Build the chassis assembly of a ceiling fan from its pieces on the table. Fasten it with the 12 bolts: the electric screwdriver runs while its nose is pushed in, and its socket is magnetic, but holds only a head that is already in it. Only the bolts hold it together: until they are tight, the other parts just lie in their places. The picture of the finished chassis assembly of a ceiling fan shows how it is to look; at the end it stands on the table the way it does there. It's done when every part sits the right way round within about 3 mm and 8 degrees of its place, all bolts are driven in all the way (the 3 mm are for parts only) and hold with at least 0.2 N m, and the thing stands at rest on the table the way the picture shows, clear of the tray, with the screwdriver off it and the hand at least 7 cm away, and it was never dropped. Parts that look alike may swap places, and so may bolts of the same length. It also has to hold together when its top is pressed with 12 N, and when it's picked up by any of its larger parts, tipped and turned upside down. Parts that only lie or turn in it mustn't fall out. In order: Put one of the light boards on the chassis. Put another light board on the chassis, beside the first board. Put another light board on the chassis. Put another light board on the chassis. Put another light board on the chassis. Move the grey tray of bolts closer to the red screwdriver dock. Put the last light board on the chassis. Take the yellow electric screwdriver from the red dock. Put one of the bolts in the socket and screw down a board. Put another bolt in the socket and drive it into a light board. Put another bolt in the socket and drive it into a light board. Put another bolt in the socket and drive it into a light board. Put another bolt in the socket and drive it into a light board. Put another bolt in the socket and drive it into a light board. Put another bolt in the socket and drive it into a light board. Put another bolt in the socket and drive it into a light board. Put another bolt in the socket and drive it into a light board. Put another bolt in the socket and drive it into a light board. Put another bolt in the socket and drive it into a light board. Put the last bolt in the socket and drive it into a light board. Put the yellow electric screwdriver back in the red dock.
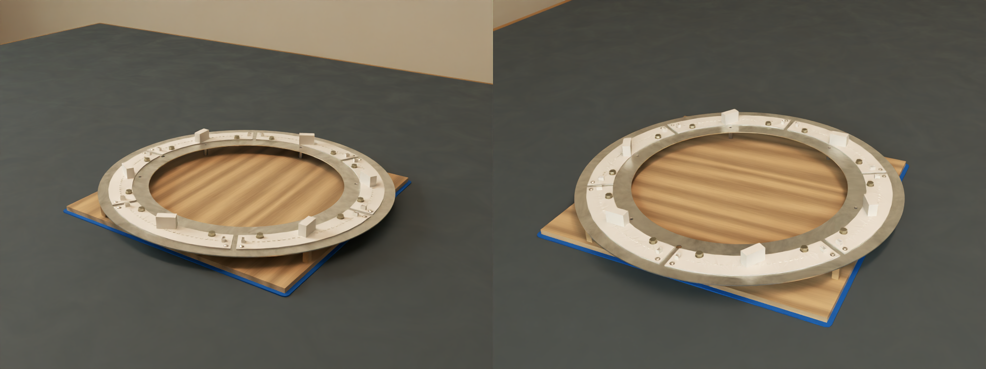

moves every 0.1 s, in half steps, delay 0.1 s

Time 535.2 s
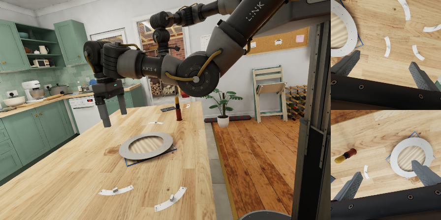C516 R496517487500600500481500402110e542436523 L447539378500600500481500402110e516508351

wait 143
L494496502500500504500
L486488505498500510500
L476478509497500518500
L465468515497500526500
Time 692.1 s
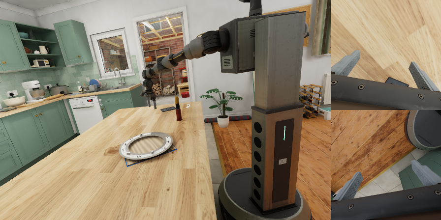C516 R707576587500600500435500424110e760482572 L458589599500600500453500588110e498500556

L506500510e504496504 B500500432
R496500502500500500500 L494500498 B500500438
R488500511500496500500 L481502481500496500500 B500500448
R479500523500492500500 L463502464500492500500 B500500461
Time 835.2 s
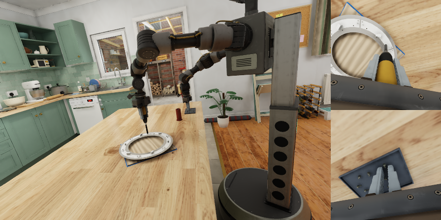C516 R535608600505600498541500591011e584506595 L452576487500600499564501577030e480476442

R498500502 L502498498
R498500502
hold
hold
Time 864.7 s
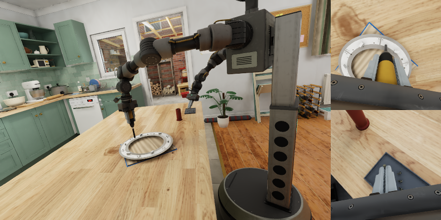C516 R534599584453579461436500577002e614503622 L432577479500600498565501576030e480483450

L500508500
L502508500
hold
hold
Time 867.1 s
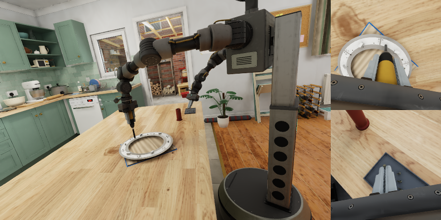C516 R534599584453579461436500577002e614503622 L432577479500600499564501577030e480483450

hold
hold
L502508500
hold
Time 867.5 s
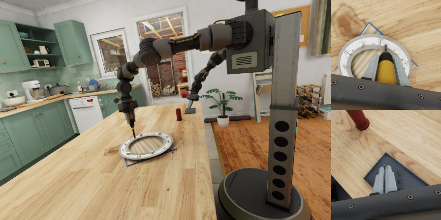C516 R534599584453579461436500577002e614503622 L432578479500600499564501577030e480483450

hold
L502508500
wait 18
L502502500
L502496502
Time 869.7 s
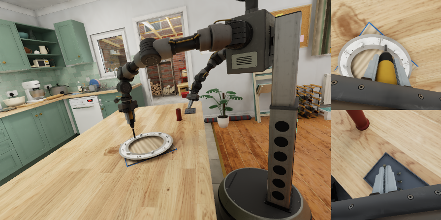C516 R534599584453579461436500577002e614503622 L432578479500600499564501576030e480483450

L504482504
L508468510502500498500
L517456531504500496500
L526462549504500494500
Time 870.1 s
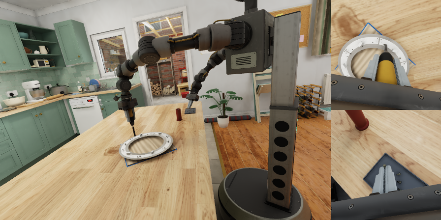C516 R533599584453579461436500577002e614503622 L433573481501600500564500577030e480480449

L531478575504500494500
L534494591506500492500
L542502596508500490500
L546500594508500488500
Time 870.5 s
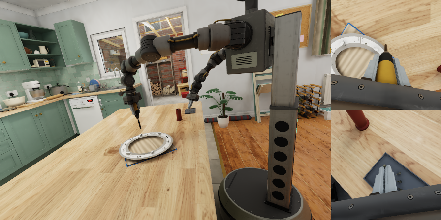C516 R534599584453579461436500577002e614503622 L440570498506600504564493576030e481479457

L554496596510500488500
L558496596510500488500
L562496595511500486500
L564496591513500487500
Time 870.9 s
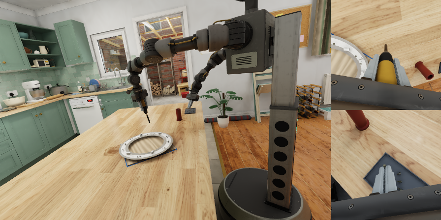C516 R534599584453579461436500577002e614503622 L451569519515598511563482575030e484481469

L569496585513500487500
L573496581513500487500
L577494577513500487500
L579494573511500486500
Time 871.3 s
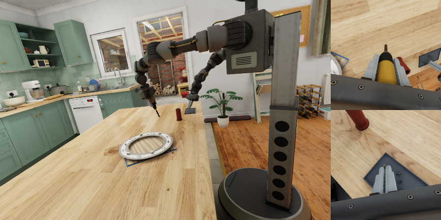C516 R534599584453579461436500577002e614503622 L467569538525595520560469573030e486484476

L581494567511500486500
L585494566513500487500
L590494562513500487500
L592492560511500486500
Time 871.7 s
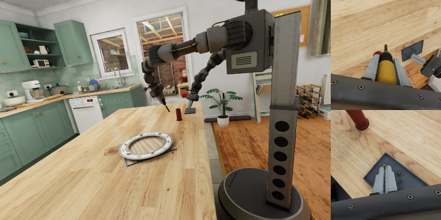C516 R534599584453579461436500577002e614503622 L485568553534590528557457570030e488487479

L594492556511500486500
L594494552510500488500
L588498546508500490500
L580502541506500492500
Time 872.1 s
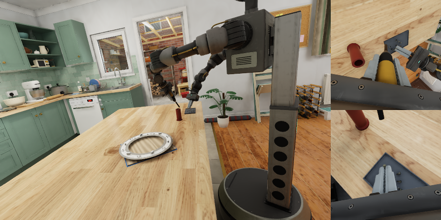C516 R534599584453579461436500577002e614503622 L505567565542584534553447567030e489493482

L565514533504500494500
L549520526
L529520515
L514514509
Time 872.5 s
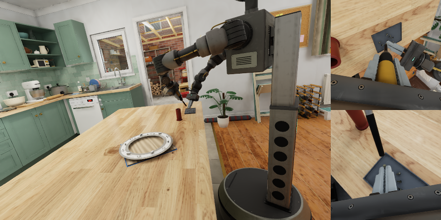C516 R534599584453579461436500577002e614503622 L518571572544582536551444565030e493499486

L504506502
hold
L500498498
hold
hold
